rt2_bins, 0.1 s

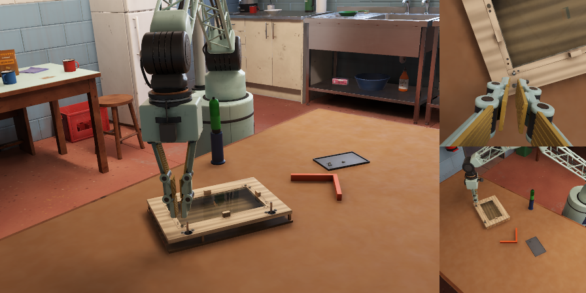R -372 -901 96, -2 -4 -100, 93 -37 0, 11. Base. Camera -535 -1809 574, 26 90 -35, 95 -30 -5

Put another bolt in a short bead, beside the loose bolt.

0 129 128 129 128 128 128 239 128 128 128
